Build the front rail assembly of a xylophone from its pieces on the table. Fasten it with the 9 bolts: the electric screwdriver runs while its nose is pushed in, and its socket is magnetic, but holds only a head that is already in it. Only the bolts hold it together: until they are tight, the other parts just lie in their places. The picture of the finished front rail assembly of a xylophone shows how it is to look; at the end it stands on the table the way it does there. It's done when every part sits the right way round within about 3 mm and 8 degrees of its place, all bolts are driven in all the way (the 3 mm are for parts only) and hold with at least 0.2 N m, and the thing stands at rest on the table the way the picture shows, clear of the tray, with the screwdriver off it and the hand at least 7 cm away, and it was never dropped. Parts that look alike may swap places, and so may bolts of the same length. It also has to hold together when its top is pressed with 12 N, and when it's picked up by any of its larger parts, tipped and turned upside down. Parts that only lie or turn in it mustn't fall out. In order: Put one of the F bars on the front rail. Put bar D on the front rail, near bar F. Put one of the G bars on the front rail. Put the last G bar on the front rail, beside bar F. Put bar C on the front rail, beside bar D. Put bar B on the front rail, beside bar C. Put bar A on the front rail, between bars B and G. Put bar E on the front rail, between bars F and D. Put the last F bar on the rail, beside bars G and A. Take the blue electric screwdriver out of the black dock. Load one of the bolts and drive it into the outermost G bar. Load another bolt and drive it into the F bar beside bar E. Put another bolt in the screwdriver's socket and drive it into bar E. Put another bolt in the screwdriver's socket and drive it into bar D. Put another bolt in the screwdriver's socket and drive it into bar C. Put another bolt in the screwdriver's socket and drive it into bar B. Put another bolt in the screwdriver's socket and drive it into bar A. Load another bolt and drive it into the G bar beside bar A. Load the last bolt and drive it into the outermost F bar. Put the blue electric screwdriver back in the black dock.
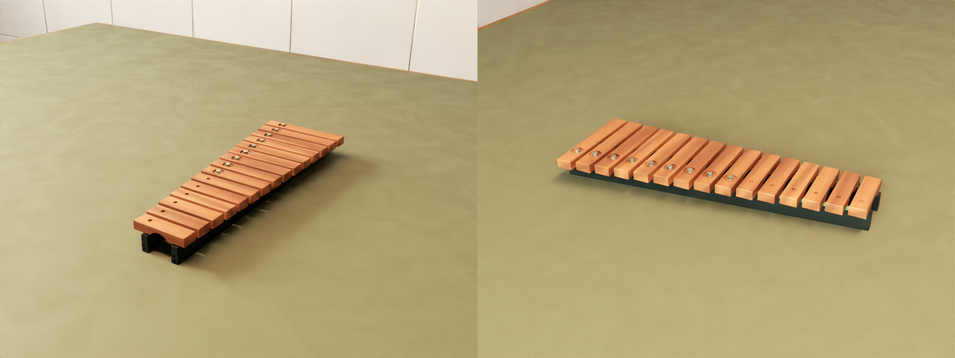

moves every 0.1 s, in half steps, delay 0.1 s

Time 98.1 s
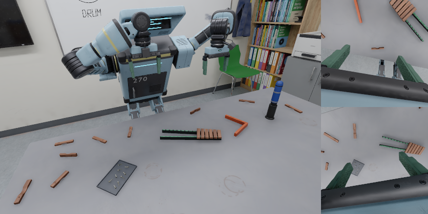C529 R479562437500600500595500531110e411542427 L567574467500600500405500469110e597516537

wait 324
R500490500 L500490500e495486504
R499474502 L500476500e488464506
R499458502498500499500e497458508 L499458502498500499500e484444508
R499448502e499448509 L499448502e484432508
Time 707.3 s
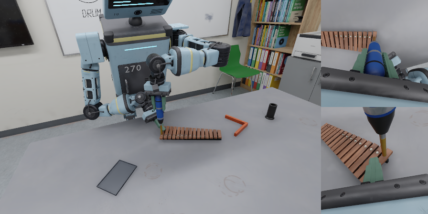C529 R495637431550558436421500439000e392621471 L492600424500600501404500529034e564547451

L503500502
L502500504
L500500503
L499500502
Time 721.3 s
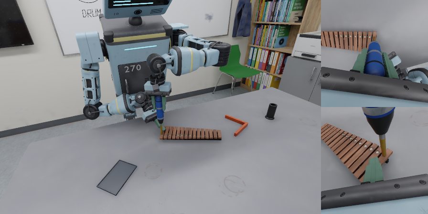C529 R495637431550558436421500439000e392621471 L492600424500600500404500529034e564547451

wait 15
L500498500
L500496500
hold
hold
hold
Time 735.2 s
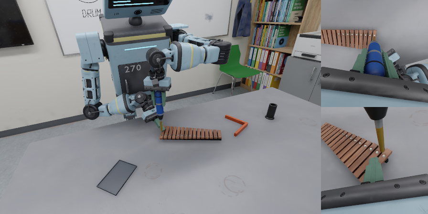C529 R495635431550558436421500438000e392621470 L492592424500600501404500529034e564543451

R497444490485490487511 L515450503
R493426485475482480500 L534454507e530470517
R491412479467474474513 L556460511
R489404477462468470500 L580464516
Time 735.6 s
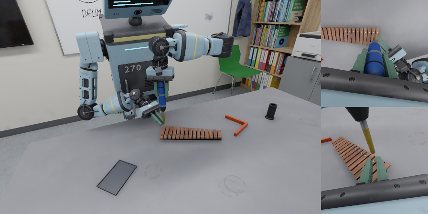C529 R493620427566538435430499428019e382618464 L499582426500600501404500529034e570537454

R488400479461462472507 L594470521
R487400483462456475500 L602472522
R486400485464454479508 L604472521
R485404484466452485500 L601476521e567490575
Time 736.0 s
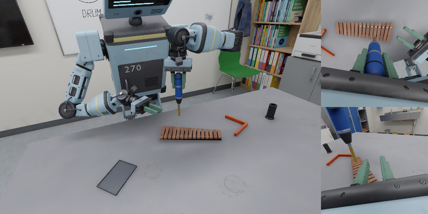C529 R491598423588507453454488412034e366605450 L521575431500600500404500529034e586536468

R485408484467450491507 L595478522
R486416485470450498500 L596484520
R483430485475454504507 L601492521
R478446479477460508500 L596494520
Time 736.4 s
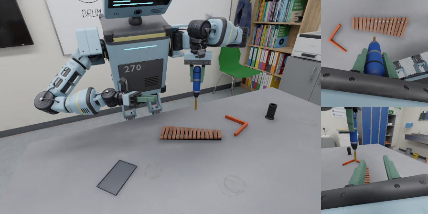C529 R487580420599498487487468406048e356581432 L542572435500600501404500529034e598536485

R473464473479464512500 L583496518
R467476467481464516508 L577498516
R458490455479462522500e490410473 L584498517e524500566
R449502444476462530504 L593498518
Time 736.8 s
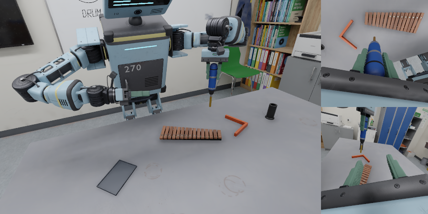C529 R480574412599510514517454413056e352559423 L561572439500600501404499529034e604537500

R446510439479464536500 L599498520
R446512439479470539500 L604498521
R447524440478474544500 L605498522
R446538441478478551500 L605498522
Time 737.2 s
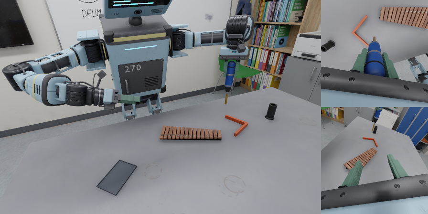C529 R468577399586541531550450429060e354546419 L583572444499600501404499529034e607538514

R451560445477482555500 L608498521
R458578452477488560500 L608500524
R462590457475494561500 L604502523
R462594457474500563500 L598502521
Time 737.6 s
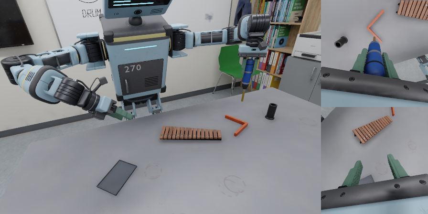C529 R458592388557577528574466442060e362539413 L606572449499600501404499529034e608538523

R460594459476508564500e555468471 L599506520e500494520
R463592459474514563500 L604508521
R467578464476516557500 L604508521
R472564470479516546500 L604510521
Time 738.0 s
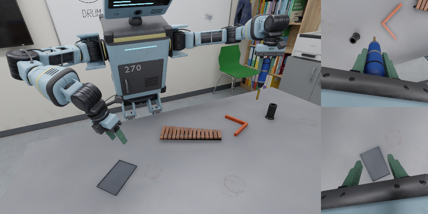C529 R450611379518598509578491438060e374534408 L628574454499600500404499529034e608538525

R479548478484512533500 L599512517
R485534487489508522500 L590514516
R493518493495504511500 L569518513
L547520510
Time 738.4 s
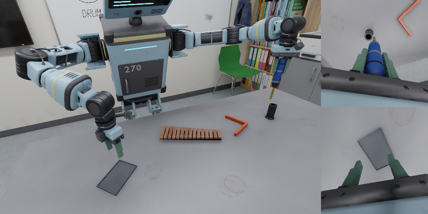C529 R446619375501600500575499434060e381533405 L648578458499600500404499529034e608539522

L525518503
R500500503500500500500 L508514499
L501508498
hold
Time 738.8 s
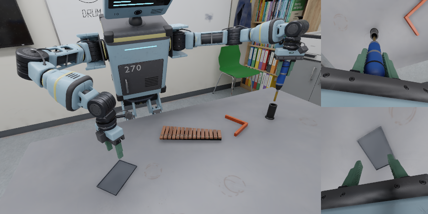C529 R446619375500600500575500433060e381533405 L651582459499600500404499529034e608539521

hold
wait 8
L500500500
L500506500
L500516500
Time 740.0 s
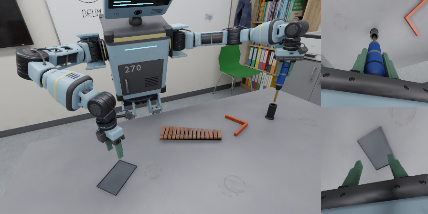C529 R446619375501600500575500434060e381533405 L651582459499600500404499529034e608540521

L499526502
L499534502
L499540502
L500548500
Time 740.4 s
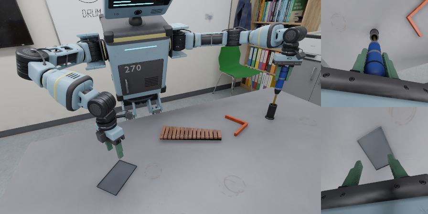C529 R446619375501600500575500434060e381533405 L651590459499600500404499529034e608542522

L500554500
L500552500
L500546500e499504502
L500536500
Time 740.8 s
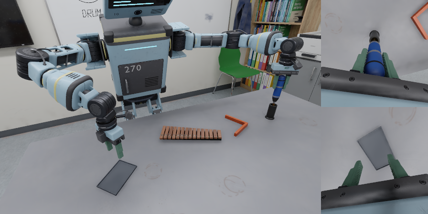C529 R446619375501600500575500434060e381533405 L651602459499600500404499529034e608544522

L499524502
L497516500
L500510500
L500506500
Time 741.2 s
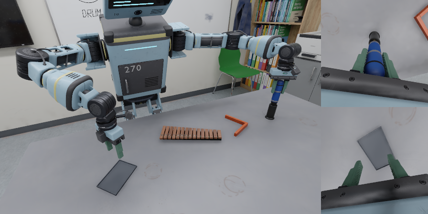C529 R446619375501600500575500434060e381533405 L651606459499600500404499529034e608545522

L500502500
L500500500
hold
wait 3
L500500500498500499526
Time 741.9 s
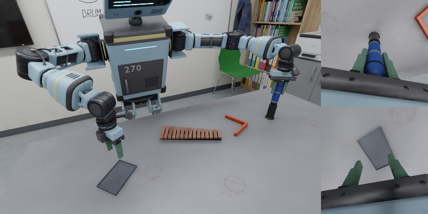C529 R446619375501600500575500433060e381534405 L651607459499600500404499529034e608545521

hold
hold
hold
hold
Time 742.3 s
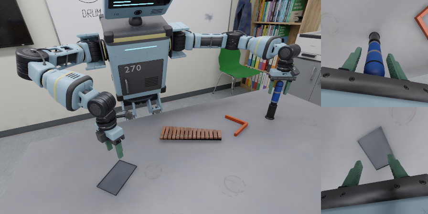C529 R446619375501600500575500434060e381534405 L651607459500600500404500529060e608545522

L500494500
L500482500
L500462500
L499442502
L500426500
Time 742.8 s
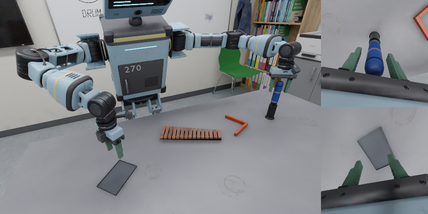C529 R446619375501600500575500434060e381534405 L651601459500600499404500529060e608543523

L500420500
L500434500
L500456500
L500478500
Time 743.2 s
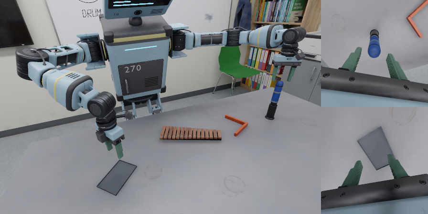C529 R446619375501600500575500434060e381534405 L651586459500600499404500529060e608540522

L498492499
hold
hold
hold
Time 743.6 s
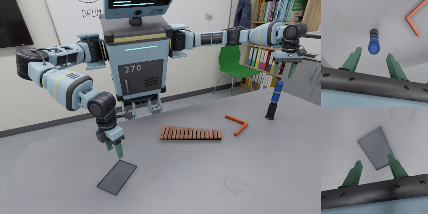C529 R446619375501600500575500434060e381534405 L651584459500600500404500529060e608540522

hold
hold
hold
hold
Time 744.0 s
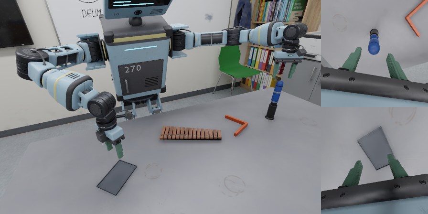C529 R446619375501600500575500434060e381534405 L651584459500600500404500529060e608540522

hold
hold
hold
hold
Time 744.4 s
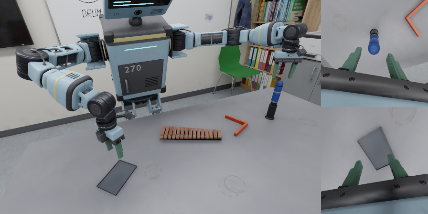C529 R446619375501600500575500434060e381534405 L651584459500600500404500529060e608540522

done
